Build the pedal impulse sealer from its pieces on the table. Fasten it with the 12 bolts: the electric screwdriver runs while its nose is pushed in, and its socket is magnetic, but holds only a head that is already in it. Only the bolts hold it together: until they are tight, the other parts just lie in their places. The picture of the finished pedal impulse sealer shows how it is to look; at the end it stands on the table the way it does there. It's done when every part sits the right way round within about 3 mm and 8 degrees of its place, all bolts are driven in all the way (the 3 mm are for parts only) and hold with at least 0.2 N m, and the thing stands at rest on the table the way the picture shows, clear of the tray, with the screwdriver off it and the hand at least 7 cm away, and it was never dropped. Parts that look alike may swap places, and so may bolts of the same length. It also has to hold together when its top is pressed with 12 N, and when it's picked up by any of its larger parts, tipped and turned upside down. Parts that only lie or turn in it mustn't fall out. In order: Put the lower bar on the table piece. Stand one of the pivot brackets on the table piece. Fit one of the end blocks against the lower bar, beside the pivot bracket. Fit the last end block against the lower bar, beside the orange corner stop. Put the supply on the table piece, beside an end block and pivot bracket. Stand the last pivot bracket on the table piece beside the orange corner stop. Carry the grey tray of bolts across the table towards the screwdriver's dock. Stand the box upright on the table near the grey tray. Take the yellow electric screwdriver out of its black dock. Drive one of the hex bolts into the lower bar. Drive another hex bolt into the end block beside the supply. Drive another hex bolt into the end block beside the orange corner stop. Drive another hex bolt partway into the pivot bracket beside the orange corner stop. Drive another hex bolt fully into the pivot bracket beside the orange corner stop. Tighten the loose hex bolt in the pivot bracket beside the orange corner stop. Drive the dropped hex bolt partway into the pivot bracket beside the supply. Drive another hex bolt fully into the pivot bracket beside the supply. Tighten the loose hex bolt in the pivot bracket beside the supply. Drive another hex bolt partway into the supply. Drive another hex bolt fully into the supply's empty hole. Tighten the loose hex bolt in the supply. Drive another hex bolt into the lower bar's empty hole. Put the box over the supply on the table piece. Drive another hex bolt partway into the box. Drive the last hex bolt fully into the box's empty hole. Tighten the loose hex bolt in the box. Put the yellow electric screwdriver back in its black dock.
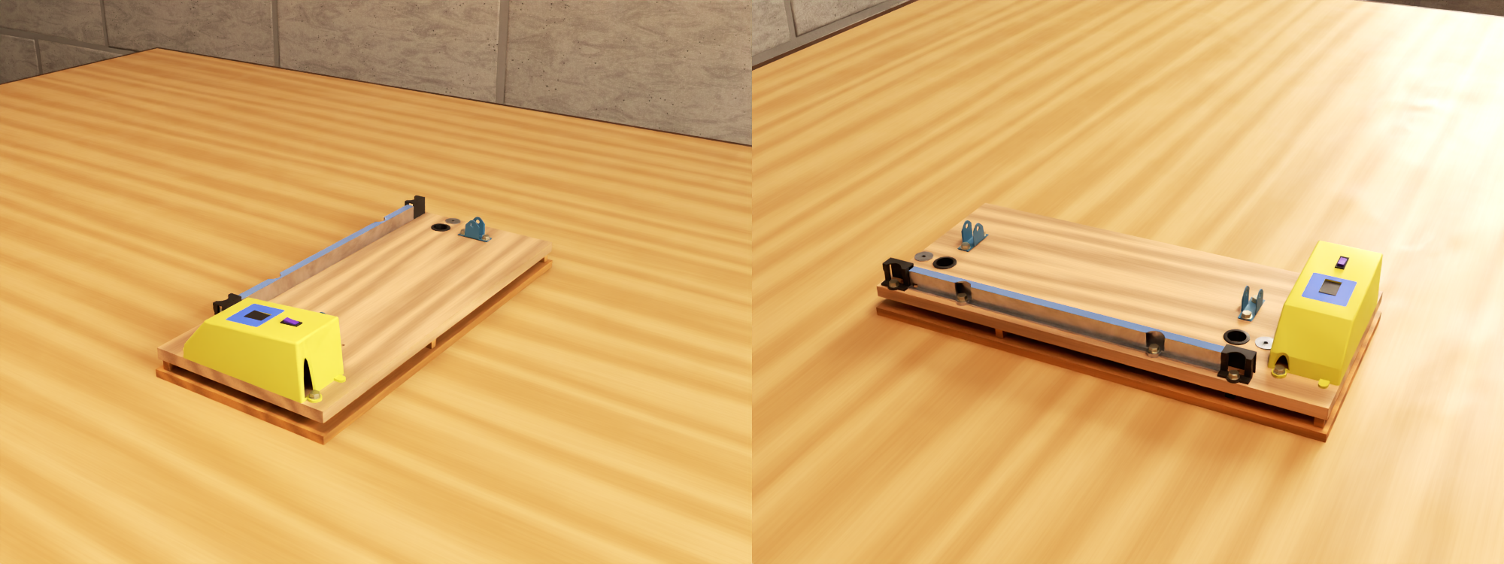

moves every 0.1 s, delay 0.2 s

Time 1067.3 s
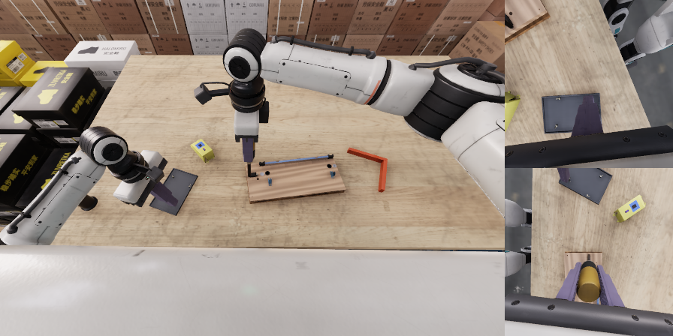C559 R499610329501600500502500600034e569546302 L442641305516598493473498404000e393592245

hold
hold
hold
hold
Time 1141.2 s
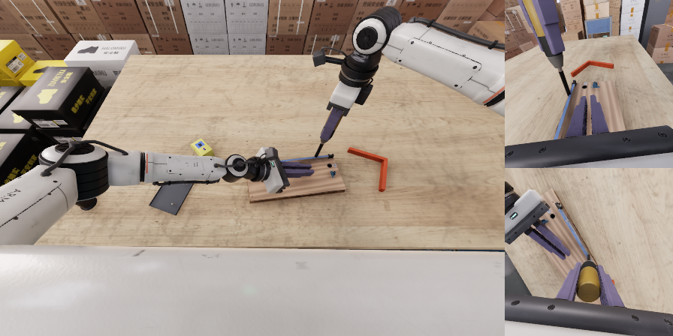C559 R557609346500600499552500585034e605544289 L547637330588543522524500403009e426573293

hold
hold
hold
hold
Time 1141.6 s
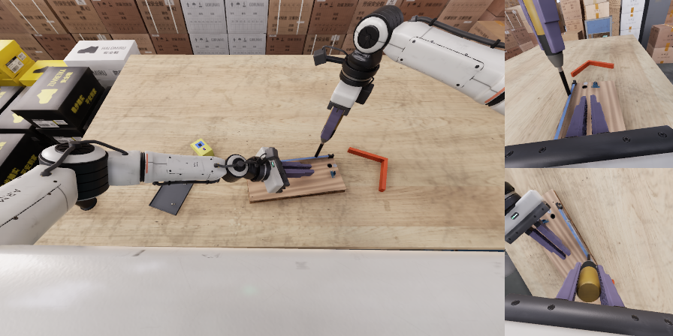C559 R557609346500600499552500585034e605544289 L547637330588543522524500403009e426573293

hold
hold
R500502500
R500505501
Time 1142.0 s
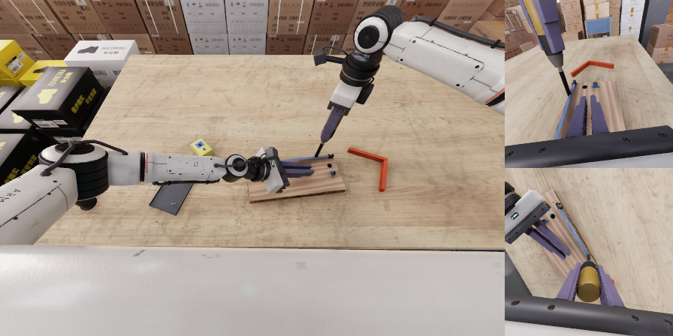C559 R557609346500600499552500585034e605544289 L547637330588543522524500403009e426573293

R500506501
hold
R501504500
hold
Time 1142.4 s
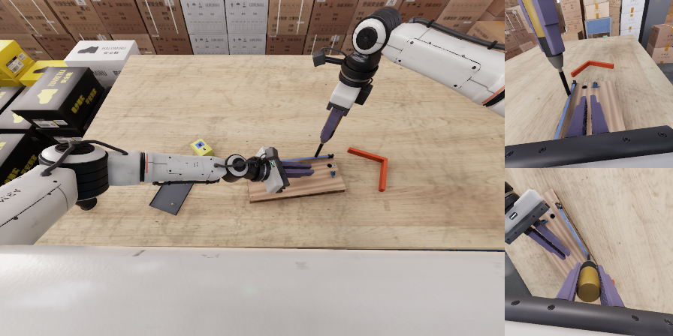C559 R557609347500600499552501585034e605544289 L547637330588543522524500403009e426573293

R501504500
hold
hold
R500504500
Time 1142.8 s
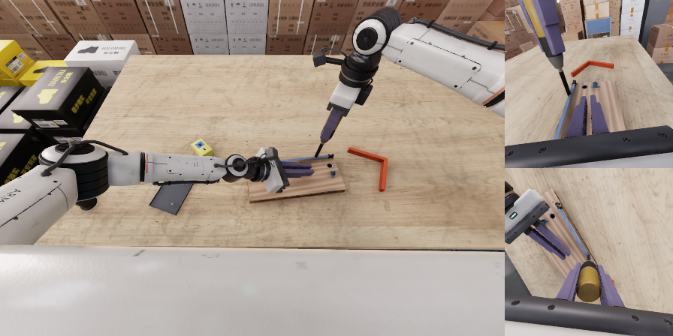C559 R557609346500600499552500585034e605544289 L547637330588543522524500403009e426573293

hold
R500505500
hold
hold
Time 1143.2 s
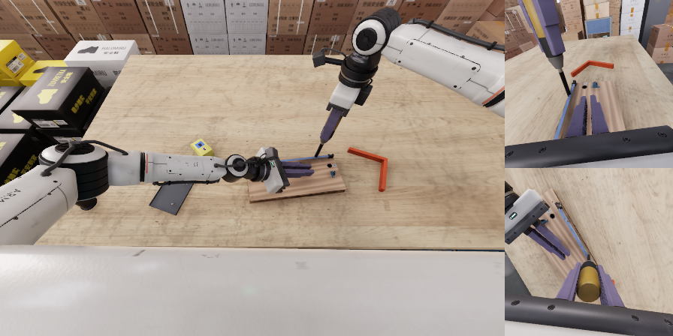C559 R557610346501600499552500585034e605544289 L547637330588543522524500403009e426573293

hold
hold
hold
hold
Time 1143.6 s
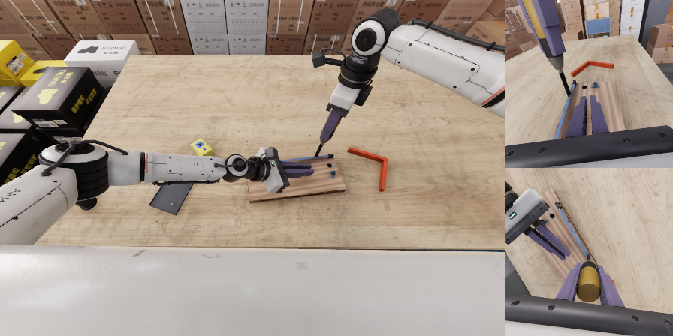C559 R557610346501600499552500585034e605545289 L547637330588543522524500403009e426573293

hold
hold
R501505500
hold
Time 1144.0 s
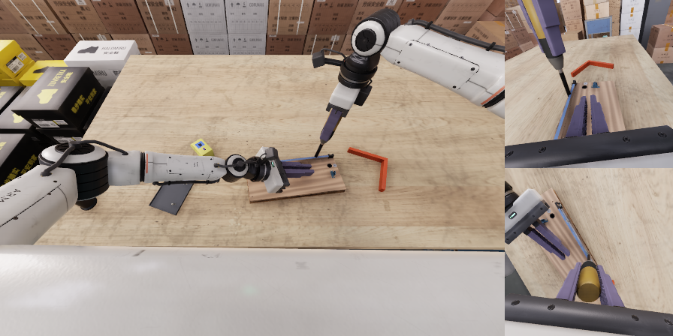C559 R557610346501600499551500586034e605545289 L547637330588543522524500403009e426573293

R501502500
R500498500
R500498500
R500499500
